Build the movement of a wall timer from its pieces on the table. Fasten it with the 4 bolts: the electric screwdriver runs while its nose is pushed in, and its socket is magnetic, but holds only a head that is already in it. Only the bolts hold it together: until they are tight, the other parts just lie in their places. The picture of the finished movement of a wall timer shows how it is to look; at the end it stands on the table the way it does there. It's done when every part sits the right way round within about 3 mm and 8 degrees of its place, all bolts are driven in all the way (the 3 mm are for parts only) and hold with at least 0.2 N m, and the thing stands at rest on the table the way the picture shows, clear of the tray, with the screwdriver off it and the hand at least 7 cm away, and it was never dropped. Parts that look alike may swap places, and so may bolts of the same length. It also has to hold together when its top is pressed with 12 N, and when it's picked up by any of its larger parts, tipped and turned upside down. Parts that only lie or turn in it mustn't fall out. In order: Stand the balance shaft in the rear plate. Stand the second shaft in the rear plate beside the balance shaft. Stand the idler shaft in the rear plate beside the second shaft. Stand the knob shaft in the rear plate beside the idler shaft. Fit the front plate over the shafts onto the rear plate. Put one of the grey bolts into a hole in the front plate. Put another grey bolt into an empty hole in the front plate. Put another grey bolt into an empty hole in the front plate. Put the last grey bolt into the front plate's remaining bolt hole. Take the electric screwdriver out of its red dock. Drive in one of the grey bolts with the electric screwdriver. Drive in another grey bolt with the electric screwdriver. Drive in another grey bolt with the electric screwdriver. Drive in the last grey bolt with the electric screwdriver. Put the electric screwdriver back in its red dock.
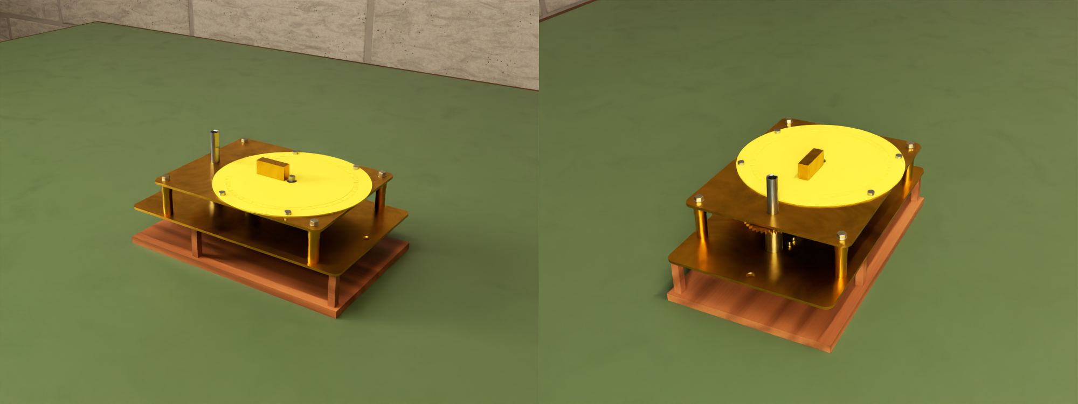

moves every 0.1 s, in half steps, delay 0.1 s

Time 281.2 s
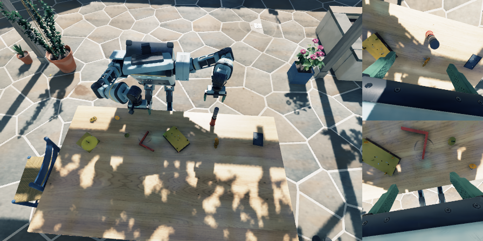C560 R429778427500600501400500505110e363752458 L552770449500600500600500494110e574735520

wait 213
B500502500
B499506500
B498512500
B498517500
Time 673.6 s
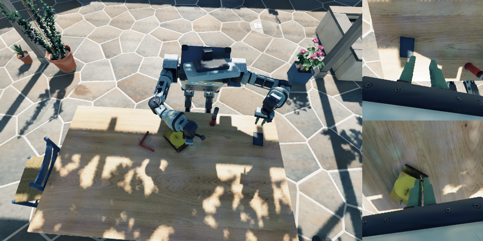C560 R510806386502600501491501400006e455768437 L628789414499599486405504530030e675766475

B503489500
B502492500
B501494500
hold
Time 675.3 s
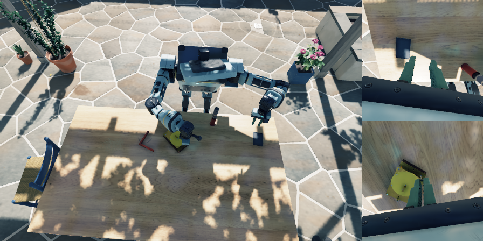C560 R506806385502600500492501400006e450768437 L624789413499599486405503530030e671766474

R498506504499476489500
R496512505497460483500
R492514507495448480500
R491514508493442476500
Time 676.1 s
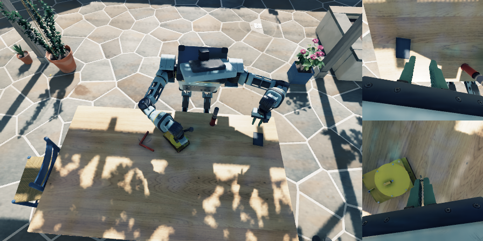C560 R503811388533594502559481422006e435779443 L624789413499599486405503530030e671766474

R492514509475438473500
R492516509473438472500
R492514509471440473500
R493512508469444474500
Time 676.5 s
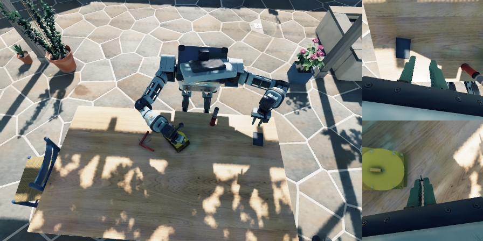C560 R501814390551586503580454461006e428787448 L624789413499599486405503530030e671766474

R493510508466446473500
R492512507461446472500
R491514508458446471500
R492514509456448472500
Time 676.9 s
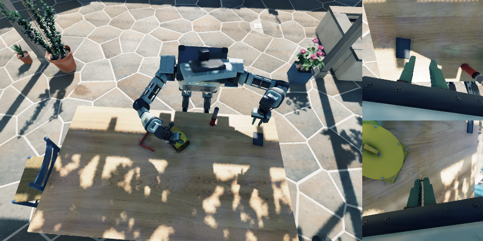C560 R499816391567574504574433508006e423795453 L624789413499599486405503530030e671766474

R493512511452452472500
R490514510449454471500
R489514509449458471500
R491512508449460471500
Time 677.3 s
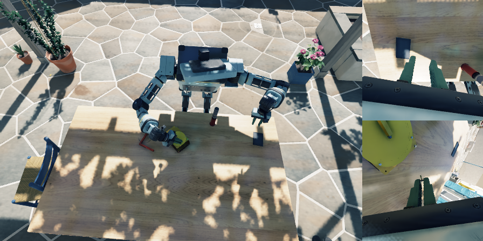C560 R497819393581559504548431555006e420803460 L624789413499599486405503530030e671766474

R492510509447464472500
R490510510445466472500
R487510510440468472500
R488510511438470471500
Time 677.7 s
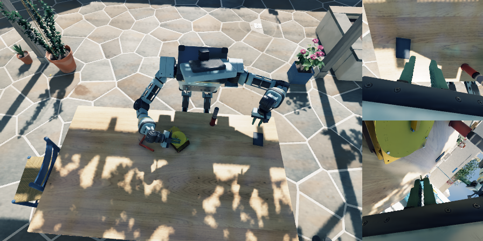C560 R494821395591542504517455587006e420811466 L624789413499599486405503530030e671766474

R490512510440474472500
R493516508447480475500
R494522506456484479500
R494530506469490486500
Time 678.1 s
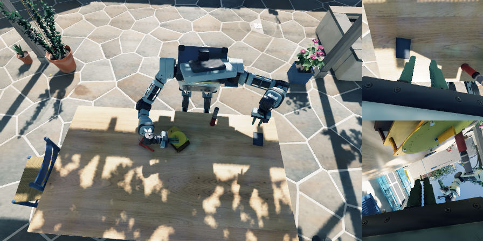C560 R492825397597526505498491600006e423819470 L624789413499599486405503530030e671766474

R497534502483494494500
R498534501
R498530501
R501522502500500500500
